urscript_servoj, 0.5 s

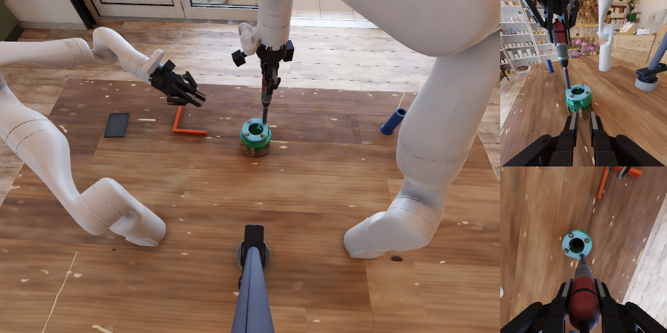R joints 51 25 18 79 -8 76 -108, 432 -17 288, 2 1 -100, 97 25 2, 32. L joints -50 74 -68 91 -3 70 111, 452 206 192, -32 -89 -34, -93 36 -6, 17. Camera -97 3 806, 45 2 -89, 5 -100 0
servoj([0.8969, 0.4320, 0.3165, 1.3855, -0.1393, 1.3250, -1.8870]) # right
rq_move(159) # right
servoj([-0.8797, 1.2916, -1.1796, 1.5920, -0.0505, 1.2227, 1.9287]) # left
rq_move(205) # left

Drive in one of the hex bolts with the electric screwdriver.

servoj([0.9006, 0.4464, 0.3156, 1.3968, -0.1389, 1.3184, -1.8880]) # right
rq_move(255) # right
